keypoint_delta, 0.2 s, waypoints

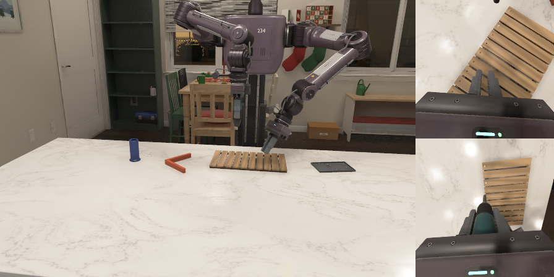R 113 281 1213, 0 100 1, 16 -1 99, 33. L 236 440 1250, -50 85 -19, -35 1 94, 12. Base. Camera 1273, 0 30 95, 100 0 0

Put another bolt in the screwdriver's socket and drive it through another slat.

R502495498505499533495500468 L533488492548523520546524519 B500500500
